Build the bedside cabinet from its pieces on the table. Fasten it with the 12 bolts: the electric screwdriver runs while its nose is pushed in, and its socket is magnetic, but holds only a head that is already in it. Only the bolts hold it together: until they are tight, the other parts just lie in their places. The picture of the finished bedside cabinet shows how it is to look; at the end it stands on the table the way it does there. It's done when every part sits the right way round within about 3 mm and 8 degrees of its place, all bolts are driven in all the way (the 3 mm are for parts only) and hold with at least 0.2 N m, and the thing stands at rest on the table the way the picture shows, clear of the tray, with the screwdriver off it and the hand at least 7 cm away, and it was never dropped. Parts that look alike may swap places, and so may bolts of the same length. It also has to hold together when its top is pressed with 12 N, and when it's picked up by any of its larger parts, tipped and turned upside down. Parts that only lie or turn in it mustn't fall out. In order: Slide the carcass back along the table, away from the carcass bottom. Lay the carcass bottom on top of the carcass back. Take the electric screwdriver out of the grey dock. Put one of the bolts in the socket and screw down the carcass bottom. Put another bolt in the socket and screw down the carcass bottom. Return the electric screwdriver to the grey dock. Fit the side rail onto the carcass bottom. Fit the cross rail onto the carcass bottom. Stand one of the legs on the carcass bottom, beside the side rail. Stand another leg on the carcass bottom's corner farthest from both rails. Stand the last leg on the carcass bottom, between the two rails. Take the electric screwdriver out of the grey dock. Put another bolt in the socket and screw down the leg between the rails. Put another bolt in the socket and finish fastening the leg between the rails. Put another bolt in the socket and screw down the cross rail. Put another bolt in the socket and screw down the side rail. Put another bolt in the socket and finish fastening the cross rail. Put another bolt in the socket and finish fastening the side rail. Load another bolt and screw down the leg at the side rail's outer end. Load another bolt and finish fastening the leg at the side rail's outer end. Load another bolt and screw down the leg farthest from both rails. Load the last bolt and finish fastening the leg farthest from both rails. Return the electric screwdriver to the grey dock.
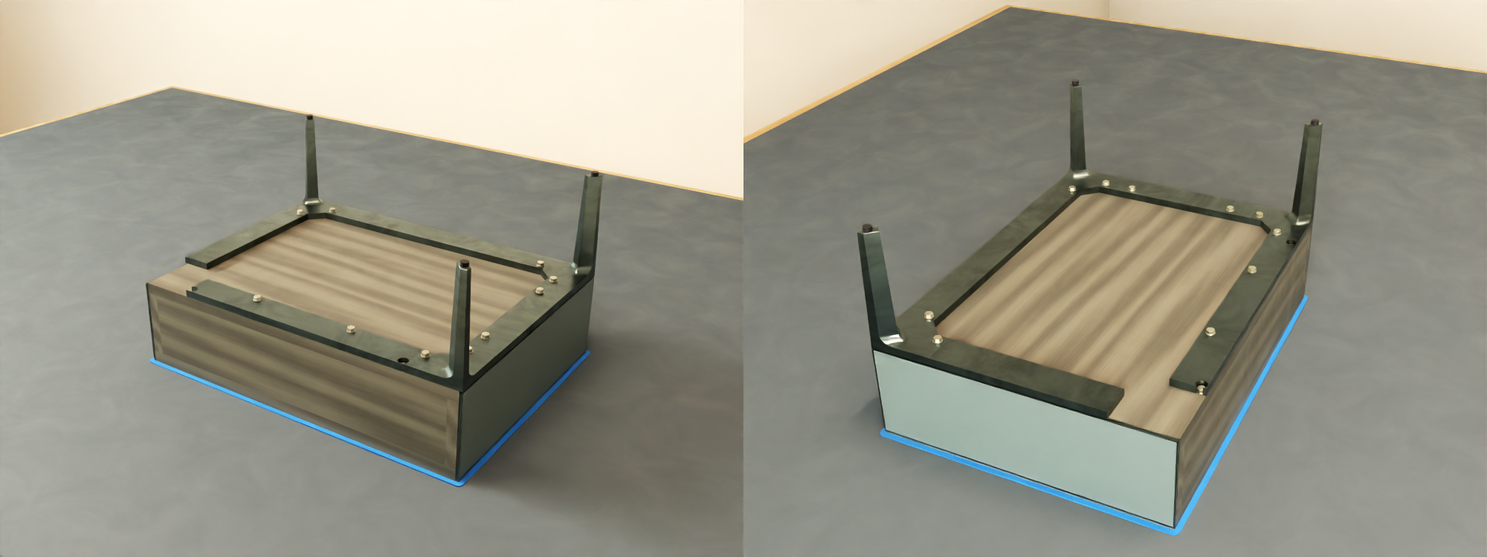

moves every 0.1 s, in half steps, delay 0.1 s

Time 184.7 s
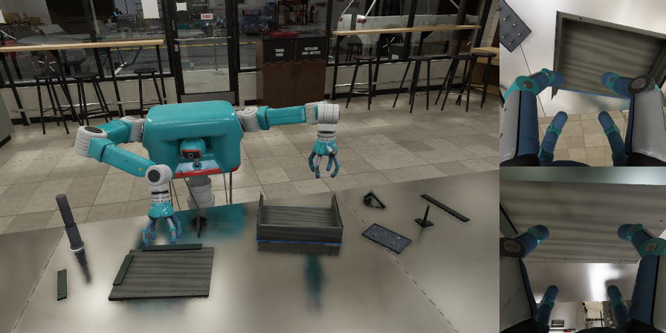C527 R422672463502592460573471438100t500443623i558500623m500556623r444500623e358603513 L562637511500600497435497424060t500536623i537500623m500463623r463500623e568604582

hold
hold
hold
hold
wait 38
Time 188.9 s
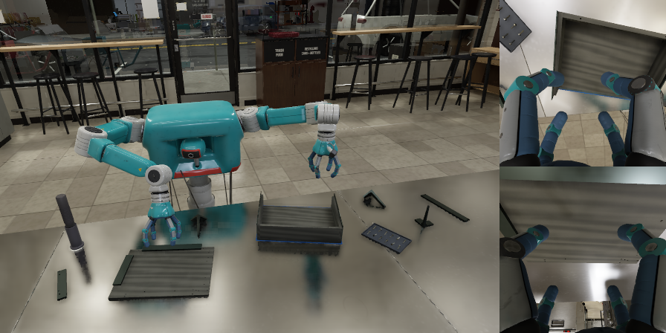C527 R422672463502592460573471438100t500443623i558500623m500556623r444500623e358603513 L562637511500600497435497424060t500536623i537500623m500463623r463500623e568604582

hold
hold
hold
hold
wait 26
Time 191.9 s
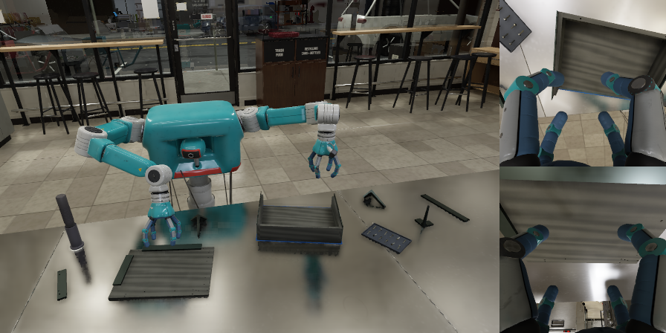C527 R422672463502592460573471438100t500443623i558500623m500556623r444500623e358603513 L562637511500600497435497424060t500536623i537500623m500463623r463500623e568604582

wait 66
Lt500499500i499500500m500501500r502500500
Lt500496502i494500495m500507495r507500495
Lt500480503i486500483m500514484r514500484
Lt500471502i485500473m500516473r516500473
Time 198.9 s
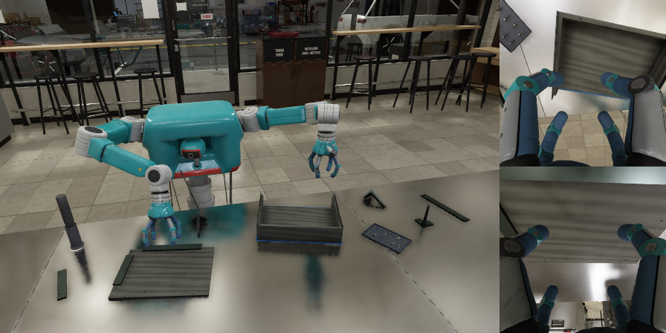C527 R422672463502592460573471438100t500443623i558500623m500556623r444500623e358603513 L562637511500600497435497424054t500534625i533500621m500467620r467500620e568604582

Lt500472499i490500474m500510474r510500474
Lt500482497
Lt500490497m500500493r500500493
Lt500495498i500500497m500500497r500500497
